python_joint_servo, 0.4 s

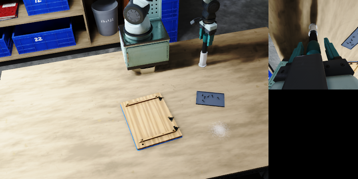R joints -60 30 17 126 -19 26 -11, 99 338 184, 0 0 -100, 97 25 0, 64. Camera 1352 -247 1173, -70 9 -71, 18 98 -6
arm.servo_j([-1.055, 0.515, 0.304, 2.203, -0.337, 0.459, -0.200])
arm.gripper.move(0.064)

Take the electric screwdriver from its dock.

arm.servo_j([-1.081, 0.560, 0.272, 2.207, -0.365, 0.408, -0.174])
